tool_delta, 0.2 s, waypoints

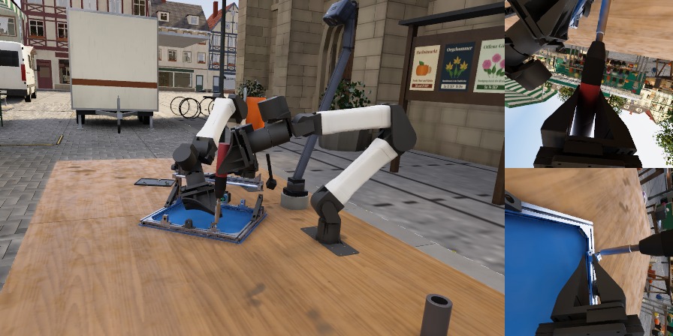R -76 352 1007, 30 61 -74, -9 -75 -65, 13. L -70 217 956, -93 36 -7, 9 2 -100, 31. Camera 408, 1 21 98, 100 -5 0

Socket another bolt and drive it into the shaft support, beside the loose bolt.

R500500500500500500500 L501500499500501500490
